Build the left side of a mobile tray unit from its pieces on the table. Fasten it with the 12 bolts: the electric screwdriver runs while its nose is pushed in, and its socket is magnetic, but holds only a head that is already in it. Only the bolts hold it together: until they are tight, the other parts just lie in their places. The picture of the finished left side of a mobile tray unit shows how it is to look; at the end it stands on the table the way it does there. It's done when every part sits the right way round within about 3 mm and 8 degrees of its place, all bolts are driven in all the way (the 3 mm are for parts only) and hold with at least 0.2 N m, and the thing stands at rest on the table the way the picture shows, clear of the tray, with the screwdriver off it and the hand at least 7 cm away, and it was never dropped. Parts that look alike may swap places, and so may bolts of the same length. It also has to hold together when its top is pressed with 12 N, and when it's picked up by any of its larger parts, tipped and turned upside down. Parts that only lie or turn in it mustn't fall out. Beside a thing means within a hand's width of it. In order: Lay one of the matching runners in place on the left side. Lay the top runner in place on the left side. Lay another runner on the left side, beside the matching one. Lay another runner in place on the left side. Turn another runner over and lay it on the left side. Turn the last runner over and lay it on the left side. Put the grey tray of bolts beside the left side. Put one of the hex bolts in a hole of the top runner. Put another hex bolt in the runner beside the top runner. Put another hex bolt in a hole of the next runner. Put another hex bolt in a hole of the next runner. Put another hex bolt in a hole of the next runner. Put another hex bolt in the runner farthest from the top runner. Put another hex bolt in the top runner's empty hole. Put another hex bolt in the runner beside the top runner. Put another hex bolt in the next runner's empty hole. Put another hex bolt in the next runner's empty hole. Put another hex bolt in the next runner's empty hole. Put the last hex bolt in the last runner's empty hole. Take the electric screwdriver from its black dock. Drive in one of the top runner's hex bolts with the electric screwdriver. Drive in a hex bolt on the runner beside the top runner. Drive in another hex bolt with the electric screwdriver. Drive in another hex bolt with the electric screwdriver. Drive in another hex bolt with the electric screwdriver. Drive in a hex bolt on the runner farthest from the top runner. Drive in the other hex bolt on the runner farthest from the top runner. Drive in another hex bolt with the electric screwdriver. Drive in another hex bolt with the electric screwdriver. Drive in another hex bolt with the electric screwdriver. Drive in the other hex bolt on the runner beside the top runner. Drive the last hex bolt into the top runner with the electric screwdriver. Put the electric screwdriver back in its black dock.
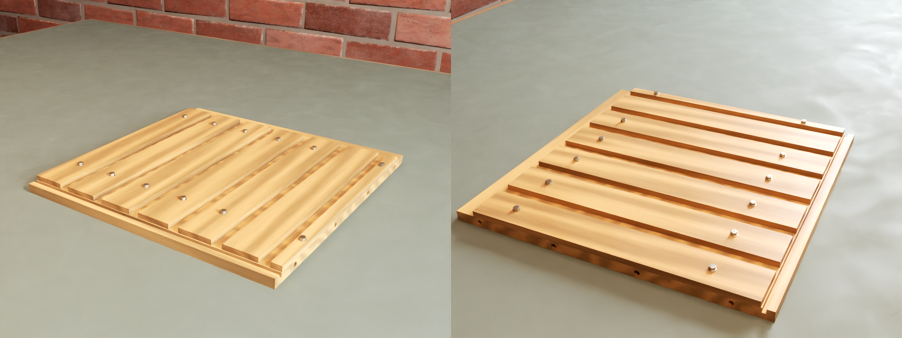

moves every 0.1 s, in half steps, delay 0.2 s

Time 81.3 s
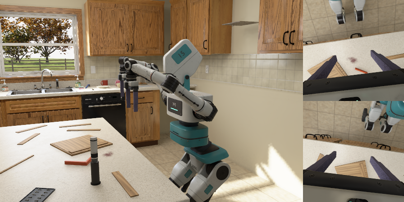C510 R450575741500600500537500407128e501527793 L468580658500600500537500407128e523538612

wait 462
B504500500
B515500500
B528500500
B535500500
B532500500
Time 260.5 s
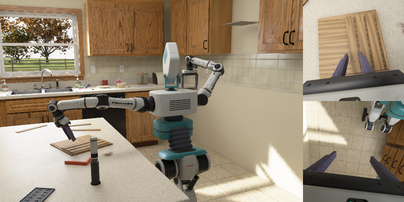C510 R584574848500600500407500464128e635528797 L366635684531591529569499428039e420570673

B503500500
B508500500
B515500500
B522500500
B529500500
B535500500
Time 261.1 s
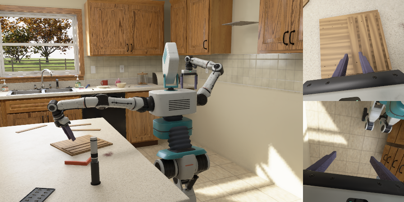C510 R582574852500600500407500464128e633528803 L364635689531591529569499428039e417570678

B541500500
B546500501
L500500500 B551500501
B556500500
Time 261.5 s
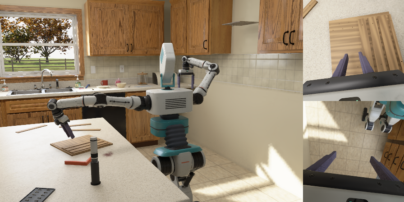C510 R576574868500600500407500464128e626528819 L358635704531591529569499428039e411570695

B560500500
B563500500
B565500501
B568500501
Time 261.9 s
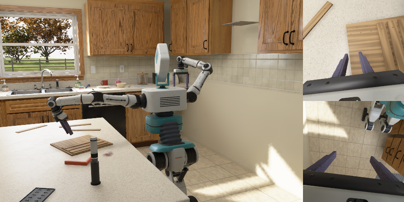C510 R566574892500600500407500463128e616528844 L349635727531591529569499428039e401570719

B569500500
B570500500
B571500500
B570500501
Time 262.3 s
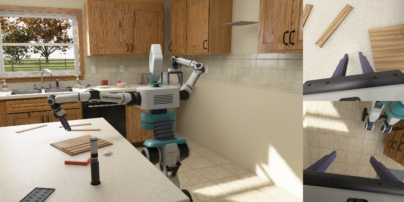C510 R555575920500600500407500463128e605528873 L337635756531591529569499428039e390570748

B569500501
B567500500
B565500500
B562500500
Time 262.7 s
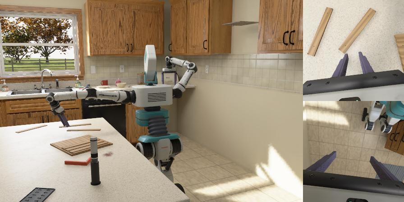C510 R543574949500600500407500463128e593528902 L326635784531591529570499428039e378570776

L500500500 B558500501
B553500501
B549500500
B544500500
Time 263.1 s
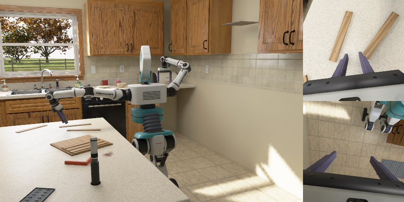C510 R532575975500600500407500463128e583528926 L315635809531591529570499428039e368570800

B538500500
B532500500
B526500500
B520500500
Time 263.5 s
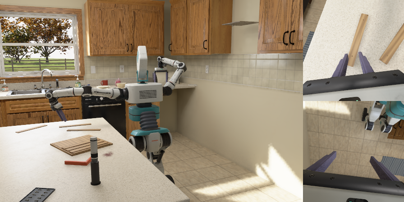C510 R525575992500600500407500463128e576528943 L308635827531591529570499428039e362570817

B513500500
B506500500
hold
hold
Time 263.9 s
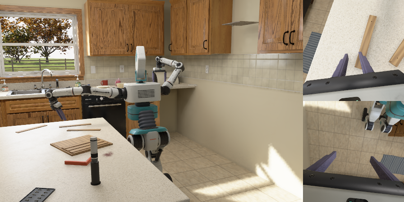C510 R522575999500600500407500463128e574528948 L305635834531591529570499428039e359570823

hold
hold
hold
hold
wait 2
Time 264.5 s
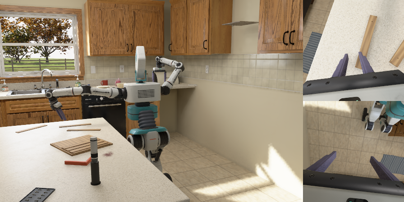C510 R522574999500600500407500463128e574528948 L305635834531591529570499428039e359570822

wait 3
L502500502500498500500
L504496504500490502500
L509492505502478502500
L513488509504466504500
L518486512505456505500
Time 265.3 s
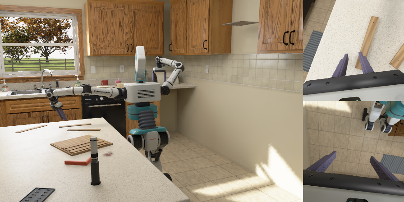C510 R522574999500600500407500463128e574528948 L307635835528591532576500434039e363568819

L520482516505450505500
L518482516505448505500
L516484512505448505500
L511486509505448505500
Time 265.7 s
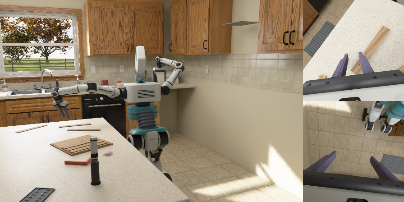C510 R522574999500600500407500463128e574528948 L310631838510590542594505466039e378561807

L501488506507448505500
L488492501507448505505
L476494499504448504500
L471498497504450504518
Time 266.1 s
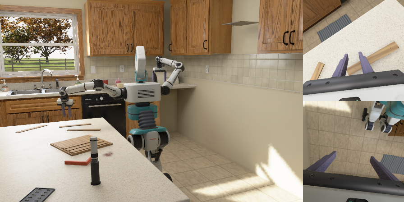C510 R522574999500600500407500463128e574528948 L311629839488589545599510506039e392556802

L469500496505452505500
L471502495505452505519e527536475
L473500495503454506500e527604453
L471498491503456506500e518612462
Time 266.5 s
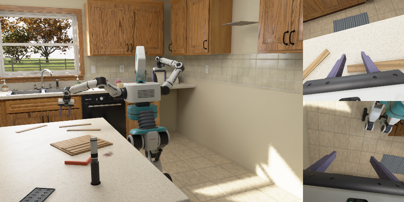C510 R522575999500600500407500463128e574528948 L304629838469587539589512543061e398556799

L469498490503452506500e508576481
L467500492505448505500e501532494
L467500490505448505500
L469500490505448505500e491468507
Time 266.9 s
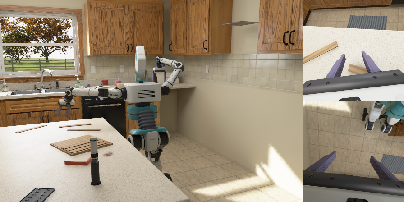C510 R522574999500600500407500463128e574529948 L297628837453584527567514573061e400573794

L471502491505448505500
L471502489505448505500
L473500489505448505500
L473498489505446505500e464478520
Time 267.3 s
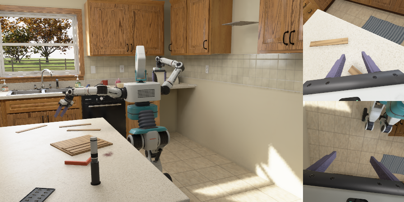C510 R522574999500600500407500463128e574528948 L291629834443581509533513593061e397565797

L473500489505446505500
L470502487505446505500
L464504486505448505500
L456508483503448506500
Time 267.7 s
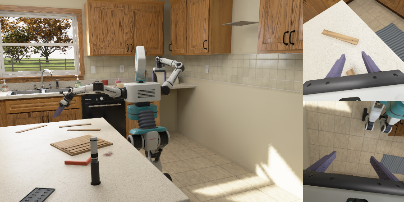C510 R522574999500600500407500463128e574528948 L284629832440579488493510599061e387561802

L445512480503446506500
L435514479505446507500
L429516478505448507500e418540560
L427516478503448506500
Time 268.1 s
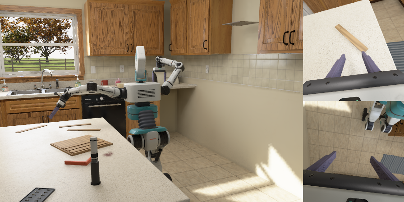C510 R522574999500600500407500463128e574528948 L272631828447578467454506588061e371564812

L431518480503452506500
L435518481503456506500
L448514484503464506500
L463510490500474504500
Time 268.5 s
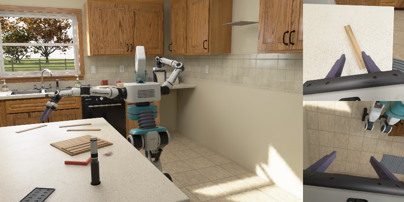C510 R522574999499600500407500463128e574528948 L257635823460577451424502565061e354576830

L479504492498484504500
L492502497
L496498498
hold
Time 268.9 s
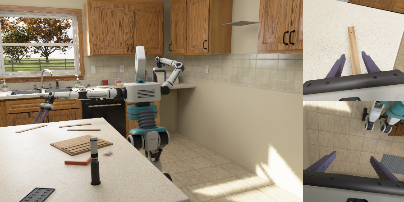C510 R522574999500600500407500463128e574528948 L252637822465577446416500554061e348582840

hold
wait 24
L500502500
L500508500
L500518498
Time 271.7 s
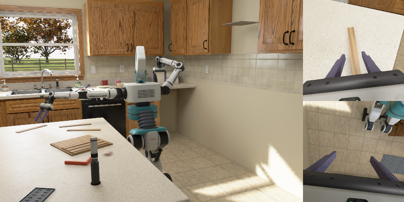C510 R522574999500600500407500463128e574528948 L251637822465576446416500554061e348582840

L500532498
L500538500
L500534500
L500526500
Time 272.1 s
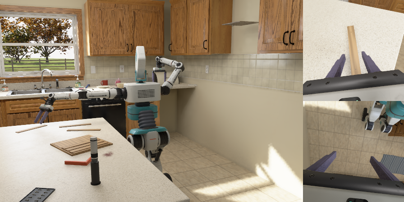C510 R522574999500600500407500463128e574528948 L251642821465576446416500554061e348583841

L500518500
L500514502502500498500
hold
hold
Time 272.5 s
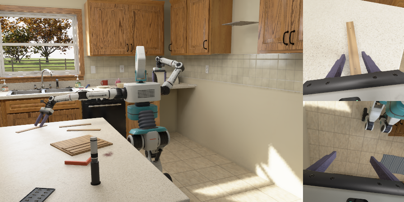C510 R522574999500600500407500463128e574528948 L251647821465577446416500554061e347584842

L500506502500500500460
L500506502500500500460
L500506500500500500460
hold
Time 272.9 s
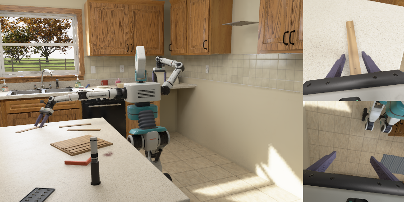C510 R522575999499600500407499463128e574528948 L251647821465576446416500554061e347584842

L500506502502500498460
L498506500502500498463
hold
L498506500500500500500
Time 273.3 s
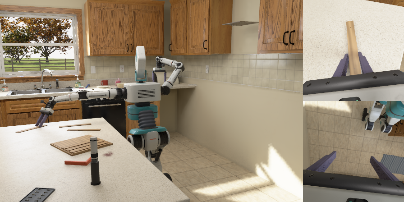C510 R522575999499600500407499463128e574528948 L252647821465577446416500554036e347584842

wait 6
L498504500
L498498500
L498490500
L500468498
L500448498
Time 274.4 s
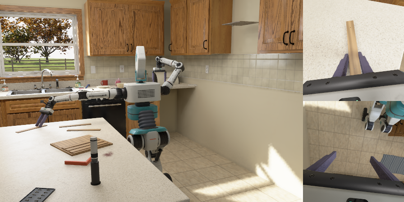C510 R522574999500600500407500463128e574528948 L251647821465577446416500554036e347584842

L500450498
L500462500
L500478500
L500492498
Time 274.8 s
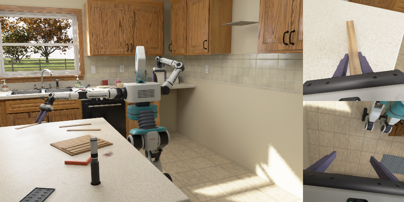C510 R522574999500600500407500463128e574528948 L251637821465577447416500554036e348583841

hold
hold
hold
B498500500
B490500500
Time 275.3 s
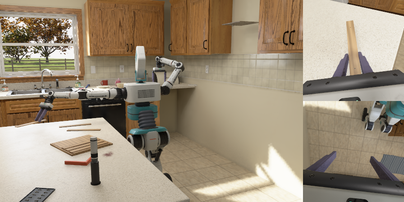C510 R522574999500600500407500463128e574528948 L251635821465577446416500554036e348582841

B477500500
L502498498 B463500500
B452500500
B445500500
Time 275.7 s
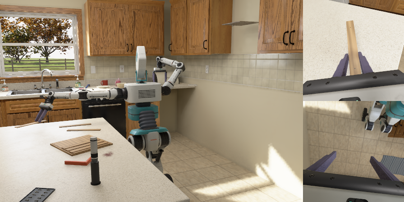C510 R526575991500600500407500463128e577528940 L255635813465577446416500554036e351582832

B442500500
B443500500
B448500500
B456500500
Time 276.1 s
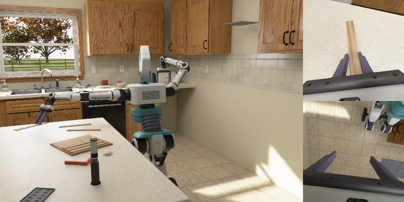C510 R535574967500600500407500463128e587528916 L264635789465577446416500554036e361582808

B467500500
B481500500
B494500501
R496502504 L500500498 B501500504
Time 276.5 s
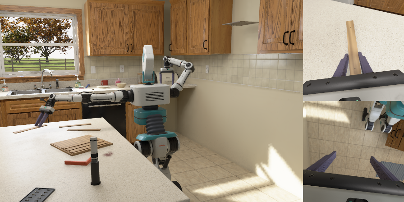C510 R541574952499600500407500463128e593528902 L270635774465577447416500554036e367582794

R491502505500498500500 L503500488 B502500509
R484500504500496500500 L507500471500496500500 B500500515
R480498504500496500500 L512500462500494500500 B499500522
R479500507500494500500 L513502460500496500500 B499500528
